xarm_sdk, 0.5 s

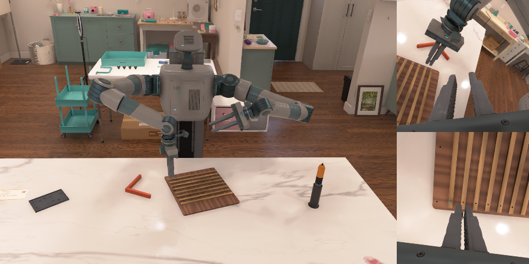R 546 -80 824, 1 4 -100, 96 28 2, 6. L 449 122 1028, -1 -91 -42, -70 -29 65, 24. Base. Camera 1974 -41 1775, -89 5 -45, 5 100 3
right.set_servo_cartesian([546.1, -79.7, 824.2, 178.9, -2.3, 106.1])
right.set_gripper_position(40)
left.set_servo_cartesian([448.7, 121.8, 1027.7, 122.7, -39.3, -22.8])
left.set_gripper_position(162)
base.move(0.0, 0.0, 0.0)

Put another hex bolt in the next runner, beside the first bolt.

right.set_servo_cartesian([543.6, -63.9, 803.5, 180.4, -1.6, 108.5])
right.set_gripper_position(0)
left.set_servo_cartesian([448.5, 121.5, 1027.9, 122.7, -39.4, -22.8])
base.move(0.0, -0.1, 0.0)
